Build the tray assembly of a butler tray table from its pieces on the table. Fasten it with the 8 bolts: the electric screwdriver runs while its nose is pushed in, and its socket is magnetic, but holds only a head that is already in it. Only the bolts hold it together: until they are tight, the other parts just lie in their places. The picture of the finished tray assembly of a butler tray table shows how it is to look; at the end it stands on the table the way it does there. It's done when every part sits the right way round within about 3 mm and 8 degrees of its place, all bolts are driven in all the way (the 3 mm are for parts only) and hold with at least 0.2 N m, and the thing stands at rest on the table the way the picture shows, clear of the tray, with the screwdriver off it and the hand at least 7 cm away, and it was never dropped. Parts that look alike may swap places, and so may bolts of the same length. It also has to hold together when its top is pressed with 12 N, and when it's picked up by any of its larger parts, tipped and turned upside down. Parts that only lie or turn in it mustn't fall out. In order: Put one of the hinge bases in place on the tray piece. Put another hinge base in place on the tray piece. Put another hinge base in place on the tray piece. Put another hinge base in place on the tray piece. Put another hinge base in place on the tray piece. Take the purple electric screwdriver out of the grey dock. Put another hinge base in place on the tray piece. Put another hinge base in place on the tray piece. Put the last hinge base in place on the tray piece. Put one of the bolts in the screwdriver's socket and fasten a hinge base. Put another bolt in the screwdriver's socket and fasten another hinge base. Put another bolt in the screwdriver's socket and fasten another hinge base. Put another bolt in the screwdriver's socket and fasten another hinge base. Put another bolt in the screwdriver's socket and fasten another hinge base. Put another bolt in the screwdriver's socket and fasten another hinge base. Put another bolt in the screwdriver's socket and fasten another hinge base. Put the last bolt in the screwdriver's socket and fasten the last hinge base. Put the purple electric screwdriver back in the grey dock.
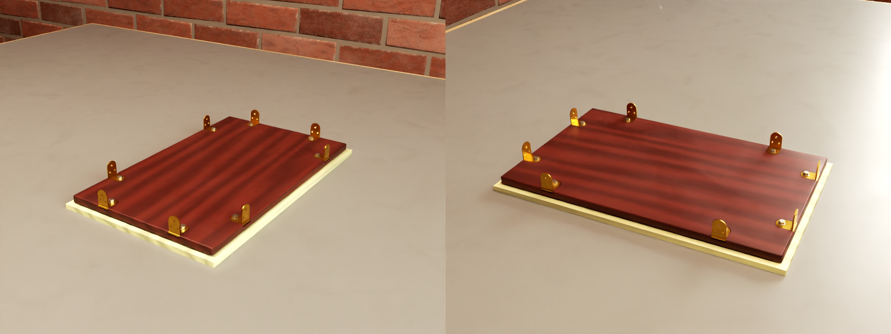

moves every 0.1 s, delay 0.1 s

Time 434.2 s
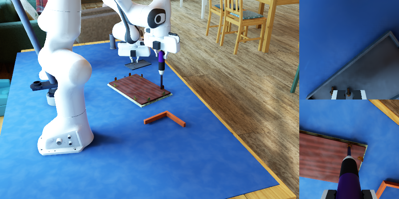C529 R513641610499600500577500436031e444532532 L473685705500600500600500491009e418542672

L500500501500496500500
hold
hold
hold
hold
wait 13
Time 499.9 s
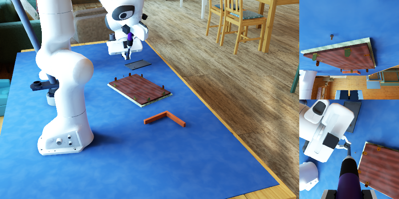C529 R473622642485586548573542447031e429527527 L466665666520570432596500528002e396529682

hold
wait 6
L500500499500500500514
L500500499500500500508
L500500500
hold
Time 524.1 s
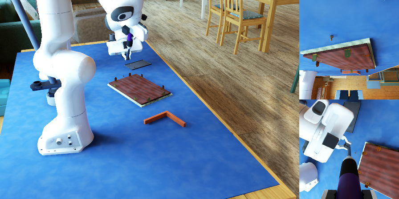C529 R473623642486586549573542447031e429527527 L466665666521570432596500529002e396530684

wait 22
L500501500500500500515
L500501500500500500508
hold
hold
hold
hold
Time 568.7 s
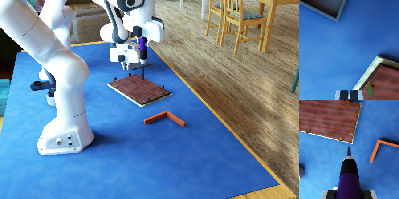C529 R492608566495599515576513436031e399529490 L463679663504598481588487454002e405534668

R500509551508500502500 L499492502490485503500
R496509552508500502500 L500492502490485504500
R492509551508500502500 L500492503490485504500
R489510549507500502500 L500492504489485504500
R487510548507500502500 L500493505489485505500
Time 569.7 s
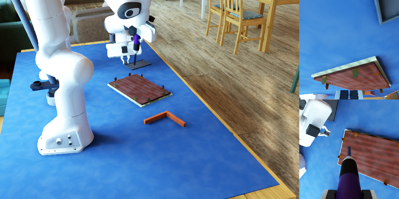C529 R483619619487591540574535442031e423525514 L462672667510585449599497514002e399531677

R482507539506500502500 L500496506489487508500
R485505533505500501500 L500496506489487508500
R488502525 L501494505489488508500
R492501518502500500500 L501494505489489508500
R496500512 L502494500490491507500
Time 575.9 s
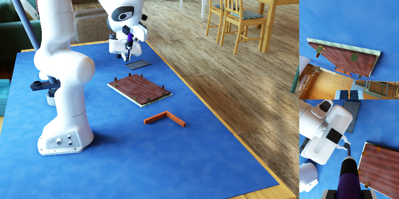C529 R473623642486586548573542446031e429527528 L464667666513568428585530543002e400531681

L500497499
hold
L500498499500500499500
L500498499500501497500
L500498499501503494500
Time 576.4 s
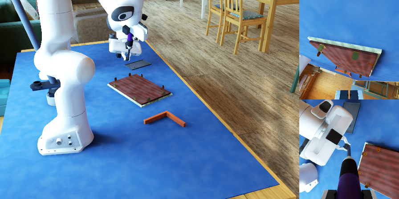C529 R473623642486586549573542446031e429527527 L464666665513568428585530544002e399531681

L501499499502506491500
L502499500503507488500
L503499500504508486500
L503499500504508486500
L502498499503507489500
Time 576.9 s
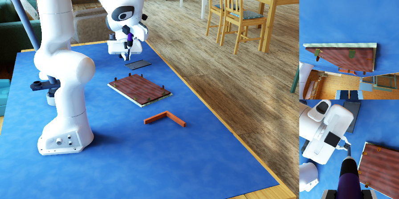C529 R473623642486586548573542446031e429527527 L465666665518569430593512535002e398530681

L502496499502503494500
L501495498500501498500
L501496498
L501496498
hold
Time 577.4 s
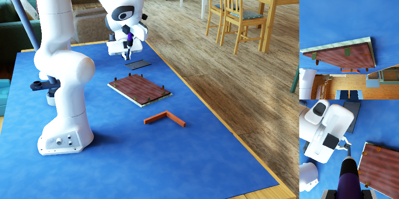C529 R473622642486586548573542446031e429527527 L466665665521569430596501529002e397530681

L500498498
L500500499
L500501500
L500502501
L499502502
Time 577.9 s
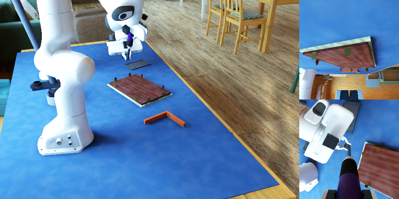C529 R473622642486586548573542446031e429527527 L466665665521569430596501529001e397530681

hold
hold
L500500500
hold
hold
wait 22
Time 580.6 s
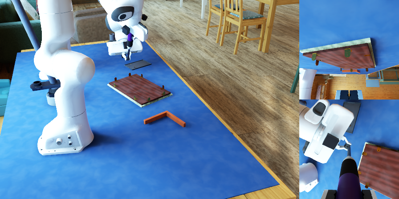C529 R473623642486586549573542446031e429527528 L466665665521568430596501529001e397530681

hold
hold
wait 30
L500500500500500500514
L500500500500500500508
hold
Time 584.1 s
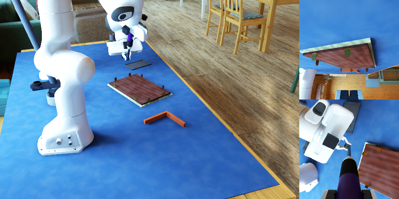C529 R473623642486586549573542446031e429527528 L466665665521568430596501529001e397530681

hold
hold
R501496498 L499499504
R501491496 L496497509500500500504
R496487500498498499500 L492494518502500501500
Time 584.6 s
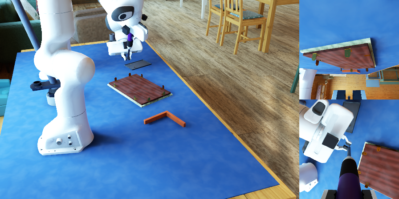C529 R473623642486587548573542446031e429527527 L466665666521568430596501529009e397530681

R488486507496496497500 L487491526505500501500
R482492515493493494500 L480488534510500502500
R481501520491491492500 L473486537515501504500
R477508518489489492500 L478485540518501505500
R472508513489488493500 L490485541519502505500
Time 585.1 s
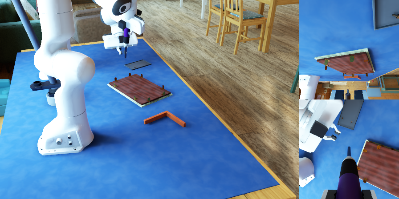C529 R468618645489591539579532448031e429528529 L458661679519576438596500529013e383526684

R473508499489489493500 L509488539520502505500
R477509484489489494500 L526493533520502506500
R482509476489489495500 L530511525519502506500
R486511475488489495500 L525531519519502505500
R490516479490491496500 L515544512519502505500
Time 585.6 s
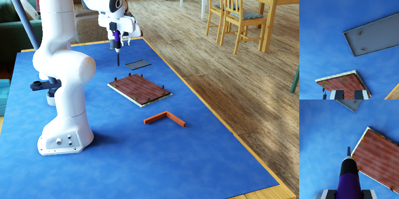C529 R454624644496599514593509464031e427528531 L463656700508595470597500526013e382526685

R493522485492493497500 L508547506518501504500
R497522491495496499500 L504545502515501503500
R499518496 L502540500511501502500
R501510499 L501530499506501501500
R500505500500500500500 L500521499
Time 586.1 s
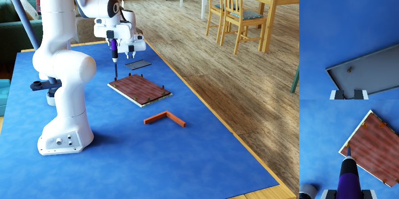C529 R451634637500600502596501473031e428529533 L467679703500600497597500524013e408535683

L500512499501500500500
L500506500501500500500
hold
L500501500
hold
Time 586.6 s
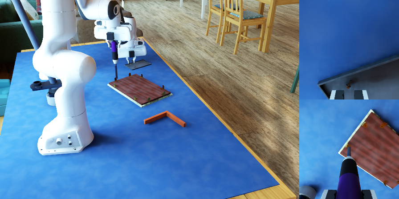C529 R451636637500600502596501473031e428529533 L467685703500600500597500523013e414539683

R500499500499500500500
hold
hold
hold
hold
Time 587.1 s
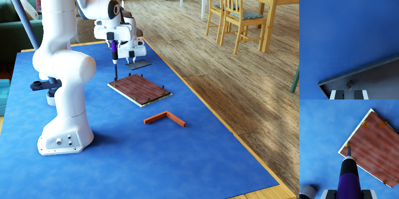C529 R451636637500600501596500473031e428529534 L467686703500600500597500523013e414539683

hold
hold
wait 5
R501500500 L500501500
R501501500 L500502500
R501502500 L500504500
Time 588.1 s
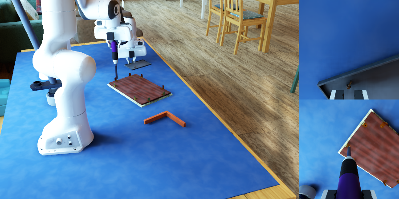C529 R451636637500600501596501474031e428529534 L467686703500600500597500523013e414539683

R500502500 L500506500
R500502500 L500506500
R500502500 L500503501
L500501501
R500501500 L500501501
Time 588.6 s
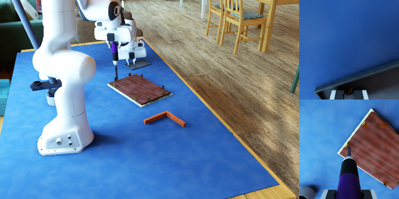C529 R451637637500600501596501473031e429529534 L467688703500600500597500523013e416541683

R500501500
R499502500
hold
L500500500500500500487
hold
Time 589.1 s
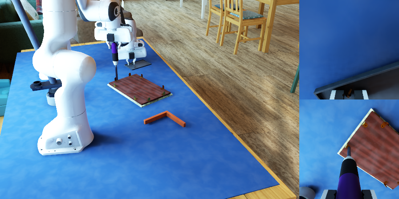C529 R451638637500600501596500473031e429530535 L467688703500600500597500523013e417541683

hold
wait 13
R500499500
R500497500
hold
R500497500
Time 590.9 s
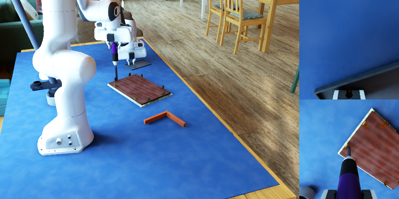C529 R451638637500600501596501474031e429530535 L467688703500600500597500523006e417541683

hold
R500500500
hold
R500501500
hold
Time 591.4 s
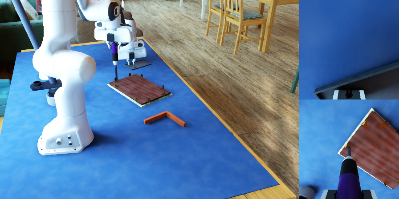C529 R451638637500600501596501473031e429529534 L467688703500600500597500523006e417541683

R500501500
hold
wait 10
R500500500
R500501499
R500501499
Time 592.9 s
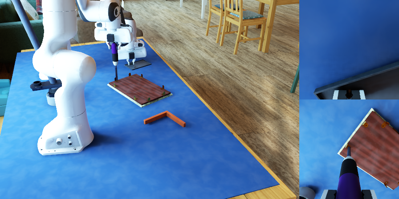C529 R451638637500600501596501473031e429530535 L467688703500600500597500523006e417541683

R501501500
hold
R500501500
R500501500
hold
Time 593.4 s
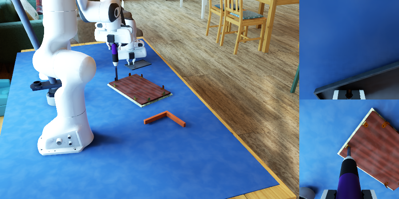C529 R451639637499600501596501473031e429530535 L467688703500600500597500523006e417541683

hold
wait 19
R500502500
R500503500 L500498499
R500504500 L502498497
R500504500 L504498494
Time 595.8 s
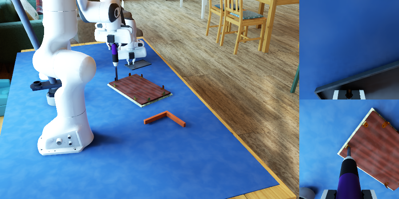C529 R451639637499600501596501473031e429530535 L467688703500600500597500523006e417541683

R500505500 L505499493
L505500493
R500504499 L503502495
R500504499 L501503497500500500515
L500502499500500500506
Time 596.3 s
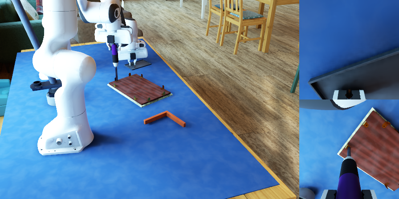C529 R451640637499600501596501473031e429530536 L469688700500600500597500523006e417541681

R500505499
hold
hold
hold
hold
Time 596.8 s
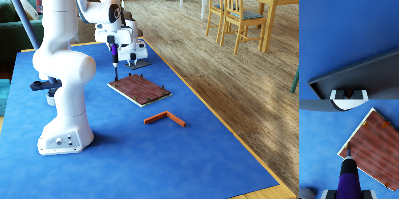C529 R451640637499600501596501473031e429530536 L469688700500600500597500523012e417541681

hold
hold
R500504500
hold
R500505500 L500499501
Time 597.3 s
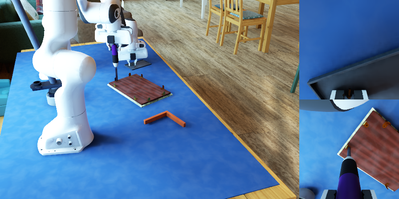C529 R451640637499600501596501473031e429530536 L469688700500600500597500523012e417541681

L500498501
L499497503
L498497505
R501505499 L498498507
L498499507
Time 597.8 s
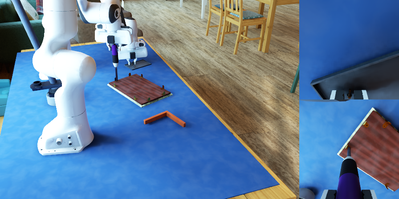C529 R451640637499600501596501474031e430530536 L469687702500600500597500523012e416540682

L499499505
L499499503
hold
R500505499
L501500500
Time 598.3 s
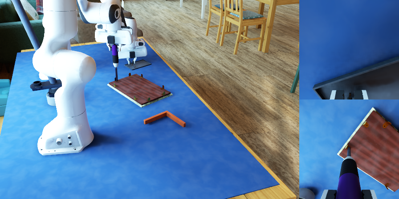C529 R452641637499600501596501474031e430530536 L468687704500600500597500523012e416540683

R499505499
hold
hold
hold
hold
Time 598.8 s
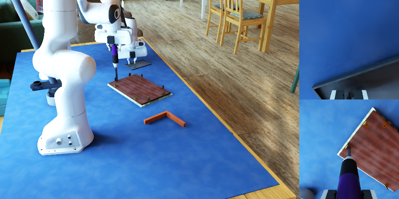C529 R451641637500600501596501473031e430530536 L469687704500600500597500523012e416540683

hold
hold
R501505499
R501505500
hold
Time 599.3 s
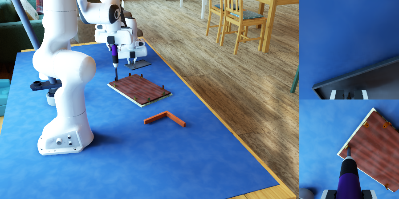C529 R451641637499600501597501474031e430530536 L469687704500600500597500523012e416540683

hold
hold
hold
hold
hold
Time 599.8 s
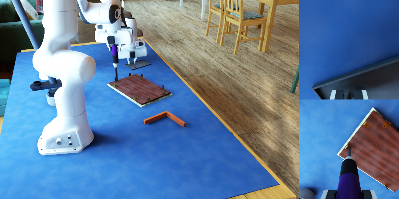C529 R451641637499600501596501474031e430530536 L469687704500600500597500523012e416540683

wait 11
L500500500500500500497
L500500499500503500500
L501500498500507500500
L502500499500507500500
hold
L500501500
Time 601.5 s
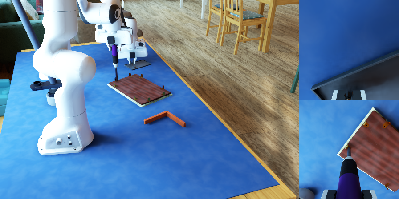C529 R451641637499600501596501474031e430530536 L469687703500600500599500516008e416540683

L499502499
L499503499
L499503500
L500503500
hold
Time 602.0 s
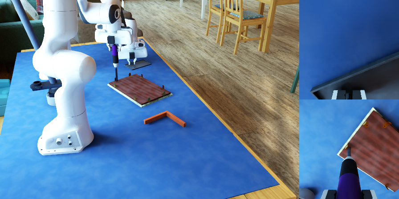C529 R451641637499600501596501474031e430530536 L469688703500600500599500516008e417541683

hold
L500500500500500500492
hold
hold
hold
hold
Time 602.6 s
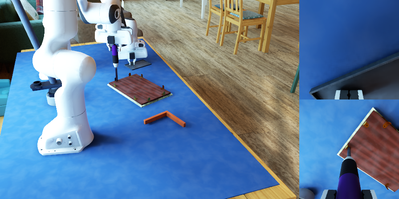C529 R451641637499600501596501474031e430530536 L469688703500600500599500515002e417541683

hold
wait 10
L500500500500500500515
L500500500500500500507
hold
hold
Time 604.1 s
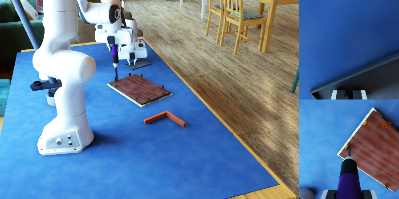C529 R451641637499600501596501473031e430530536 L469688703500600500599500516008e417541683

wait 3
L500501500
L500502500
hold
hold
L500501500500500500492
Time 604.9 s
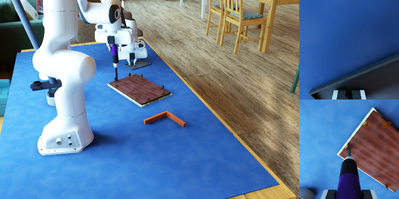C529 R451641637499600501596501473031e430530536 L469689703500600500599500515008e417541683

hold
hold
hold
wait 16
R501503499 L500498500
R502500498501500501500 L500494500
